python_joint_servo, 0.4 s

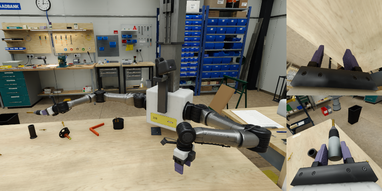R joints 84 81 -84 78 -161 70 83, 500 -804 168, 29 -90 -32, -95 -31 0, 37. L joints 100 60 -88 117 -81 97 -43, 450 291 142, 0 0 -100, -99 17 0, 56. Torso joints 133. Base. Camera 1063 489 689, -79 -53 -32, -56 83 -1
right.servo_j([1.468, 1.419, -1.467, 1.366, -2.807, 1.227, 1.443])
right.gripper.move(0.037)
left.servo_j([1.745, 1.051, -1.538, 2.037, -1.410, 1.696, -0.746])
left.gripper.move(0.056)
torso.move(0.133)
base.move(0.000, 0.000, 0.000)

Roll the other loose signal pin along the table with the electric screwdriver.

right.servo_j([1.456, 1.421, -1.449, 1.376, -2.751, 0.953, 1.320])
right.gripper.move(0.000)
left.servo_j([1.745, 1.050, -1.539, 2.036, -1.410, 1.695, -0.745])
